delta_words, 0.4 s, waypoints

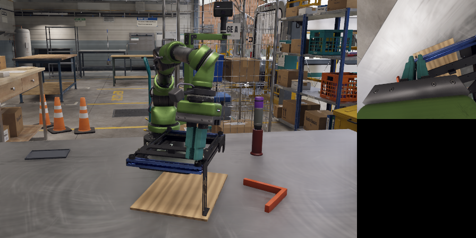R 37 258 758, -10 98 -18, -87 0 50, 10. Camera 431, 0 22 97, 100 0 0

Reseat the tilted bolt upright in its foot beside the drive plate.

R right 1 down 9 tipaway 0
